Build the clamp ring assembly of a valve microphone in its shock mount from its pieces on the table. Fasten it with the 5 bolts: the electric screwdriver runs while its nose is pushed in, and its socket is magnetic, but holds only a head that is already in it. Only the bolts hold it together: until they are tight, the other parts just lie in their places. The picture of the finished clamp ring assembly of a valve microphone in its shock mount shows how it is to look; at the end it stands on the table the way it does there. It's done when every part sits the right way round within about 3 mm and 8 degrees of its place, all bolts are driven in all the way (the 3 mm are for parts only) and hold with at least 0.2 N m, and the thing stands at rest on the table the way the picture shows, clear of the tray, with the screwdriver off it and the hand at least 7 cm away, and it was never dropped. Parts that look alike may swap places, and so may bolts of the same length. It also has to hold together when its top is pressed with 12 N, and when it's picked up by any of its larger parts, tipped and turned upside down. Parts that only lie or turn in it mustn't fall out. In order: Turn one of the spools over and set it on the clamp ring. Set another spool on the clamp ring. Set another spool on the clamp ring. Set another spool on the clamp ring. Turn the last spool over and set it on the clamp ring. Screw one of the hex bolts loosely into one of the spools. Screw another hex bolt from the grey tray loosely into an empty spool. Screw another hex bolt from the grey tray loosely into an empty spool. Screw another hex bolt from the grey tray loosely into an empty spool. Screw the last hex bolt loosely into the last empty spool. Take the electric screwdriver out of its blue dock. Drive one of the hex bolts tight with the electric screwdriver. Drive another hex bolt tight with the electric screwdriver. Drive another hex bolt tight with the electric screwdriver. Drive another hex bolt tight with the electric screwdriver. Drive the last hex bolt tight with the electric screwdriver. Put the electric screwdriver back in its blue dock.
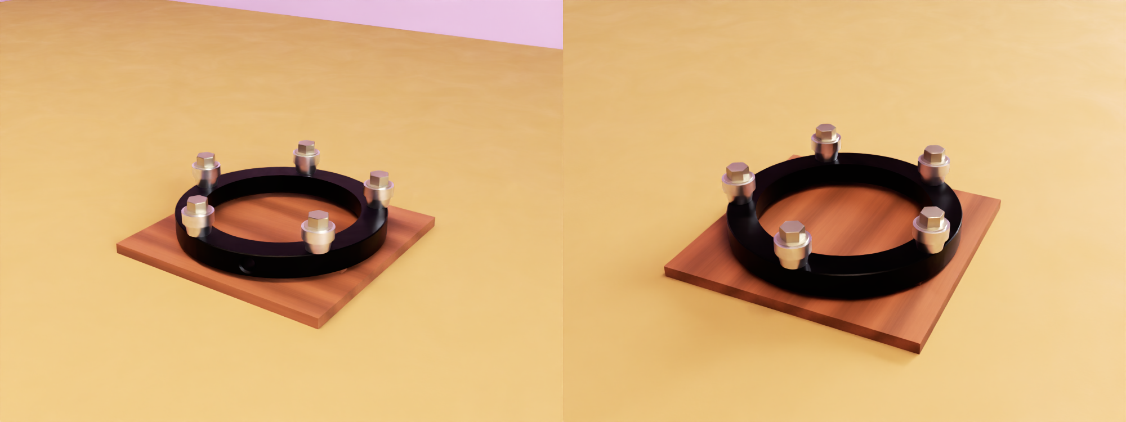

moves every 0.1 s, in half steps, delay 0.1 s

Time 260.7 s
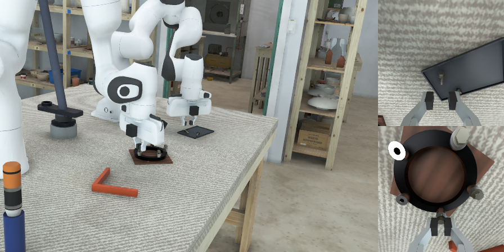C517 R466622569500600500565500424009e408479539 L507622655500600500587500548022e480505747

R498504499499578502500
R498504499499578502500
R498504499500578500500
R498504499500578500500
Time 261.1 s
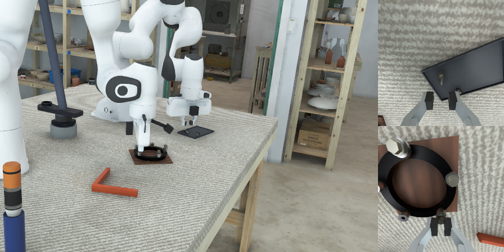C517 R466622569500600500512500401009e407479543 L507622655500600500587500548022e480505747

R498504499500578500500
R498504499500578500500
R498504499500578500500
R498504499499564502500
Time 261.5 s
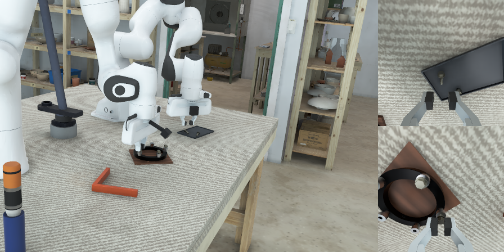C517 R466622569500600500456500410009e406479546 L507622655500600500587500548022e480505747

R500504500499532502500
R500504500500508500500
hold
hold
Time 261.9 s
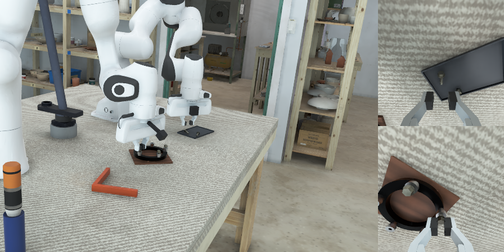C517 R466622569500600500437500422009e405479547 L507622655500600500587500548022e480505747

Re510502483
hold
R498504499
hold
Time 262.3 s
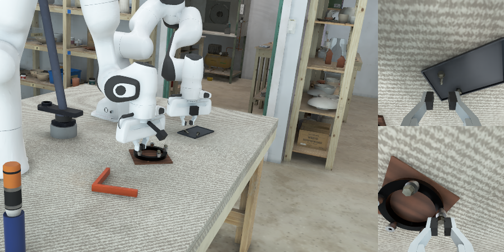C517 R466622569500600500437500422009e406479545 L507622655500600500587500548022e480505747

hold
hold
hold
hold
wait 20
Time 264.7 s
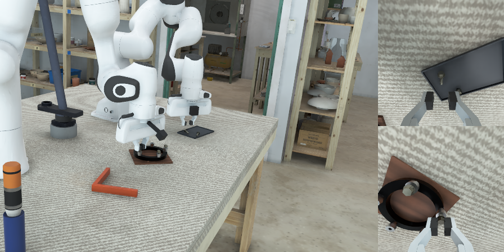C517 R466622569500600500437500422009e406479545 L507622655500600500587500548022e480505747

hold
hold
hold
hold
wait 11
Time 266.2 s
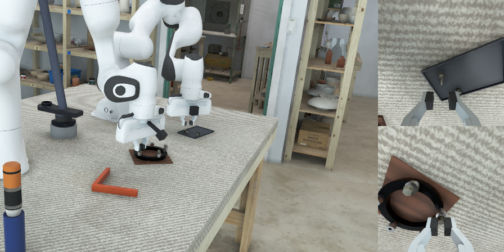C517 R466622569500600500437500422009e406479545 L507622655500600500587500548022e480505747

hold
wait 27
L500504500500500500493
L503514499
L503522499500500500491
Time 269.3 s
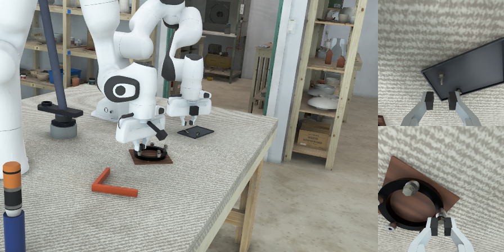C517 R466622569500600500437500422009e406479545 L507622655500600500587500548022e480505747

L500524500
L498522499e514520502
L500520500
L501516498
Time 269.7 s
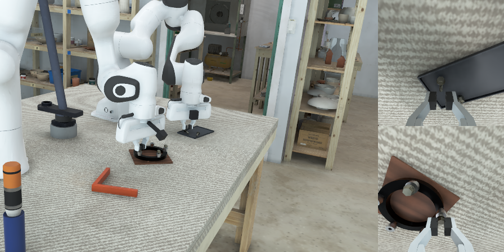C517 R466622569500600500437500422009e406479545 L508627655500600500587500548013e484508747

L500512500
L500510500
L500508500
hold
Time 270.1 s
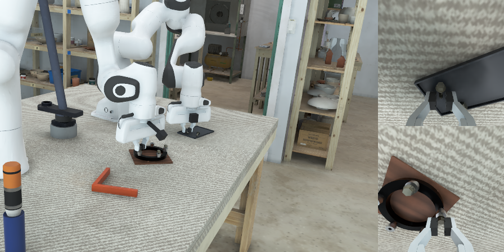C517 R466622569500600500437500422009e406479545 L508630655500600500587500549013e486510747

hold
L500500500500500500493
hold
hold
hold
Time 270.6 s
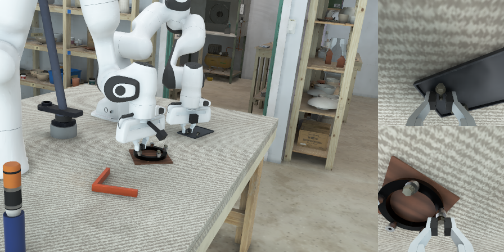C517 R466622569500600500437500422009e406479545 L508631655500600500587500548009e486511746

hold
hold
L500500500500500500497
hold
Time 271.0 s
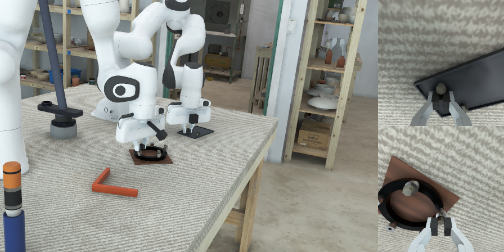C517 R466622569500600500437500422009e406479545 L508631655500600500587500548005e486511746

hold
L500500500500500500506
hold
hold
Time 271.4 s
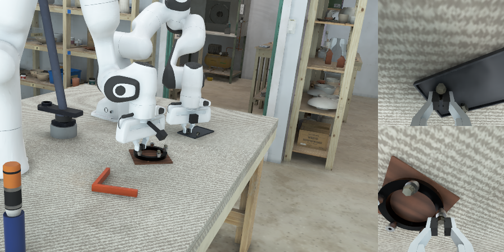C517 R466622569500600500437500422009e406479545 L508631655500600500587500548005e486511746

hold
hold
hold
hold
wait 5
